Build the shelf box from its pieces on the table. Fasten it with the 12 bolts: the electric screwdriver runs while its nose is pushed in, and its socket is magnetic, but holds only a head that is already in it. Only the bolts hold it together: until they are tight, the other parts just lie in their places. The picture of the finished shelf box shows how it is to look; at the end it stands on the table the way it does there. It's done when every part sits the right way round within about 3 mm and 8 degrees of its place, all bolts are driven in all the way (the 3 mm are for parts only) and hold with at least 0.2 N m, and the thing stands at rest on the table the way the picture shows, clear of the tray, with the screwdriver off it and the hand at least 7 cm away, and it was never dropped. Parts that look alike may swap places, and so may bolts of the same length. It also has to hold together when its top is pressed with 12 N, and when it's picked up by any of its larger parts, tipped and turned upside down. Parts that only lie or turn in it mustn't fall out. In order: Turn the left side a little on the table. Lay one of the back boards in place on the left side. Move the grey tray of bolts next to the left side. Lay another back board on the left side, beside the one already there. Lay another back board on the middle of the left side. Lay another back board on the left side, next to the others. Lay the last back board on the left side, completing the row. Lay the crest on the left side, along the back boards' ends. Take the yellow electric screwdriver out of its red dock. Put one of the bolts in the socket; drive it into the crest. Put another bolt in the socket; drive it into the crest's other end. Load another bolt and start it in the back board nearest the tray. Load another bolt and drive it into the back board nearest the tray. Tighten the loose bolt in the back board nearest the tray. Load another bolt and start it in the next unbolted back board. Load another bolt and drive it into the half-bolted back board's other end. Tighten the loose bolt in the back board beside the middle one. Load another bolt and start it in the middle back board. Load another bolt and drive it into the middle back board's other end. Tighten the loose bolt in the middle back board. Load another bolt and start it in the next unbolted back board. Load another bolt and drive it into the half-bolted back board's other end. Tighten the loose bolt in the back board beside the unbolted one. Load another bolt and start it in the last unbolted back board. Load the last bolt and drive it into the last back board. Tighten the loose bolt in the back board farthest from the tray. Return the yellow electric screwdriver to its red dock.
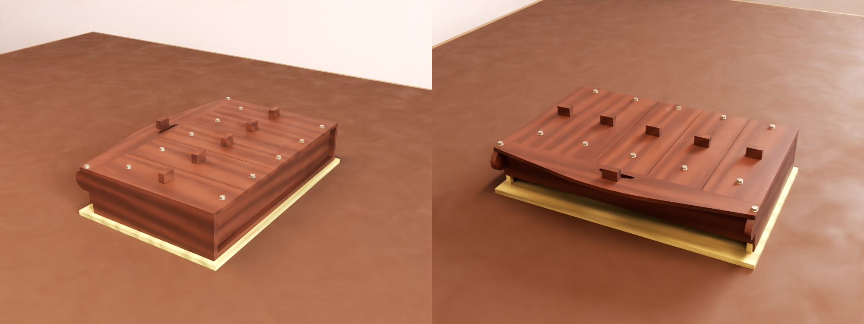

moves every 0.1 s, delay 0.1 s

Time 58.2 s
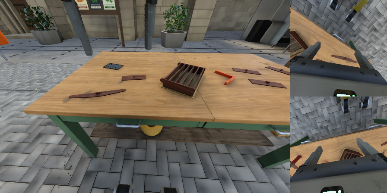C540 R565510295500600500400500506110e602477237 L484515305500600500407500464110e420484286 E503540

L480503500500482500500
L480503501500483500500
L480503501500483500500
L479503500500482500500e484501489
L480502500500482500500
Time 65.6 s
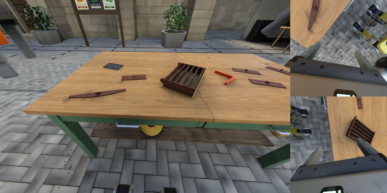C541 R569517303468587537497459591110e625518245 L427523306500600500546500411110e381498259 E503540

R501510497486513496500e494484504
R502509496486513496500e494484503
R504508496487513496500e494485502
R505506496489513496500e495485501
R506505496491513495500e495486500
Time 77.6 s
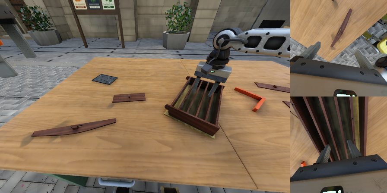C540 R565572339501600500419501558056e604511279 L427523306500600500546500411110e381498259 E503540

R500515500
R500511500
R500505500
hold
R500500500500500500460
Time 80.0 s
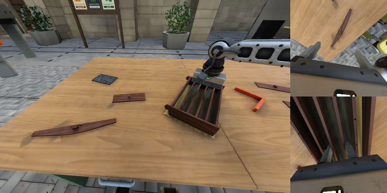C541 R565578339500600500419500558039e604514280 L427523306499600500546500411110e381498259 E503540

R500499496500507500500
R500499496500509500500
R500498496500510500500
R500498495500510500500e501495497
R499498494500511500500
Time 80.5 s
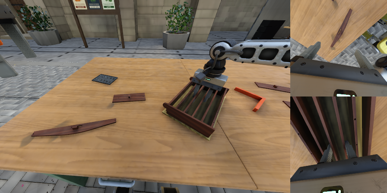C541 R564578337500600500427500568039e605514279 L427523306499600500546500411110e381498259 E503540

R499498494500511500500
R500498494500511500500
R500498494500512500500
R499498493500511500500
R499498493500511500500
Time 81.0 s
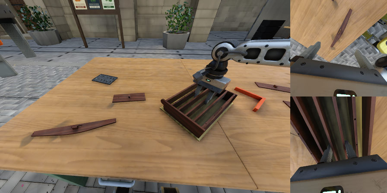C541 R564578334500600500443500582039e606512277 L427523306499600500546500411110e381498259 E503540

R500498494500511500500
R500498493500511500500
R499497493500511500500
R499497493500511500500
R500498494500511500500
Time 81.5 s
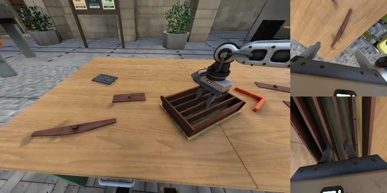C541 R564578330500600500461500592039e608512275 L427523306499600500546500411110e381498259 E503540

R500499494500509500500
R499499495500508500500
R499498496500507500500
R499498496500507500500e500495497
R500498497500505500500
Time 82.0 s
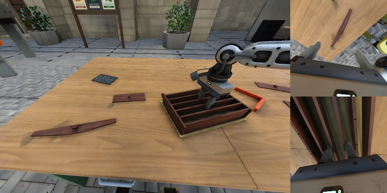C541 R564578327500600500477500597039e609512273 L427523306499600500546500411110e381498259 E503540

R499498498500504500500
R500498498500504500500
R500498498
R500498499500501500500
hold
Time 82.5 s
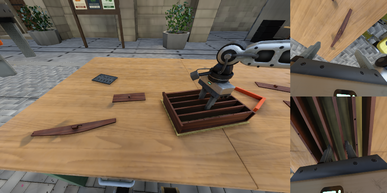C541 R563578326500600500483500599039e609510272 L427523306499600500546500411110e381497259 E503540

hold
hold
R500498500500500500517
hold
hold
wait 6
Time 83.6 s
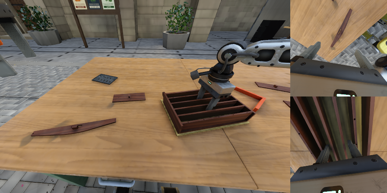C540 R563577326500600500483500599056e609510273 L427523306500600500546500411110e381497259 E503540

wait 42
E494499
E474498
E452496
E442496
E454497
hold
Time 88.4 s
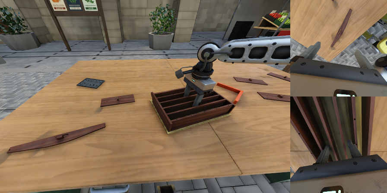C540 R548578335500600500468500595056e601511289 L416523294499600500559500419110e378498240 E494540

hold
hold
hold
hold
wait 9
R500495500 L502502503500499500500
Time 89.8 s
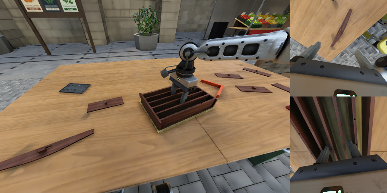C539 R538578339500600500460500592056e595511298 L410523286499600500566500425110e378498229 E489539

R500485499 L506506509500497500500
R501476499500501500500 L511511516500493500500
R502471498500503500500 L516515522500488500500
R504466494500508500500 L519518527500485500500
R509462489500514500500 L521521530500483500500
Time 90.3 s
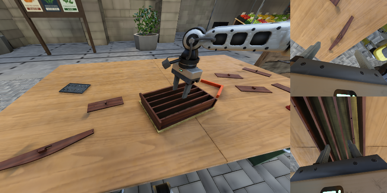C539 R538567338500600500463500593056e596508297 L416528294499600500576500434110e380496234 E489539

R513460484500517500500e512486483 L521522530501483500460e514488525
R515461482500518500500 L521522530501483500460
R517463481500518500500 L520522530501483500460
R518465480499519500500 L519523530500482499460
R518465478499519500500 L519522529500482499461
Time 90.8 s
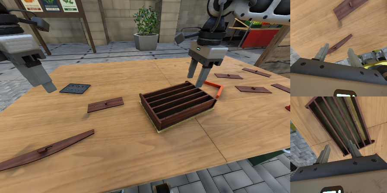C539 R546546329500600501495499600056e602503288 L427541310499600500592501462047e388491248 E489539

R517465477499518500500e511493480 L519522528501483500500
R517467477500517499500 L519523528501483500500
R517469479500517499500 L520524528501483500500
R514474483499513500500 L520526528501483500500
R511480487499508500500 L519526528501483500500e524505526
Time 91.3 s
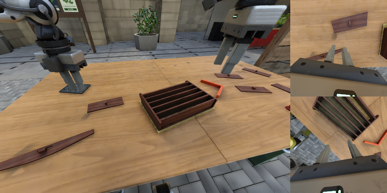C539 R555528317500600500528500596056e608500278 L438554325499600500600501494022e398491264 E489539

R507488492500504500500 L517527527500482500500
R503495497 L516528525500483500500
L514530522501484499500
R499500500499500499500 L511530518501484500500e511518518
L508526512501488500500
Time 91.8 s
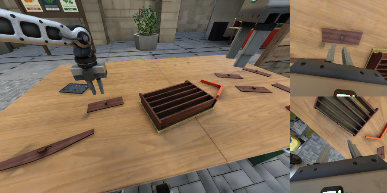C539 R557524314500600500533500594056e610499275 L446569339500600499597501526022e410497277 E489539

R500501500500500500500 L505521507501494500500
L502514503500498500500
L500506501500499500500
L500501500
hold
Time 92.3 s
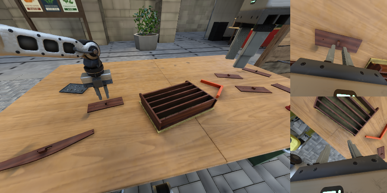C539 R557524314500600500533500594056e610499275 L448577341499600500594501535022e413503282 E489539

hold
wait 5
L500501500
L499507500
L497514501
L497517501
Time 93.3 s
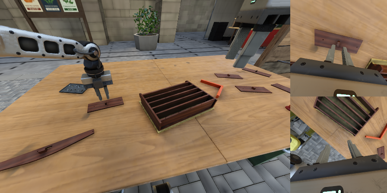C539 R557524314500600500533500594056e610499275 L448579341499600500594501535022e413503282 E489539

L498517501
L499515500
L500512500
L500507500
hold
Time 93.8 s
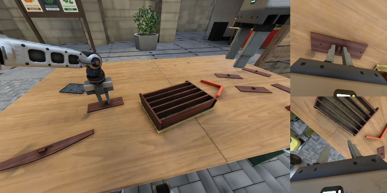C539 R557524314500600500533500594056e610499275 L447587342499600500594501535022e412507284 E489539

L500500500
L500500500500500500477
hold
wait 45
L500499500
L500492500
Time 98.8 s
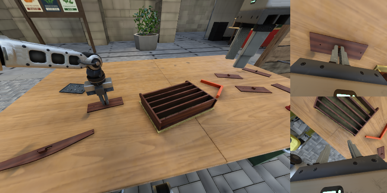C539 R557524314500600500533500594056e610499275 L447587342499600500594501535007e412508284 E489539

L499483499500501500500
L491474497500505500500
L482468495500510500500
L475466493500513500500
L470469492500514500500
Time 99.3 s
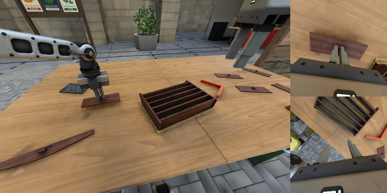C539 R557524314500600500533500594056e610499275 L443577340499600500596501527007e409503280 E489539

L467472491500515500500
L466474490499515500500
L466479489499514500500
L467484489500512500500
L475494492500508500500
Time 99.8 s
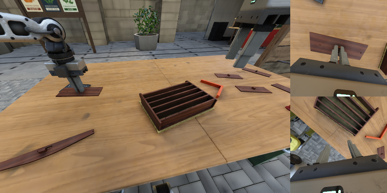C539 R557524314500600500533500594056e610499275 L426562335500600500600500500007e397500270 E489539

L485503496500505501500
L493505499
L498502500
hold
hold
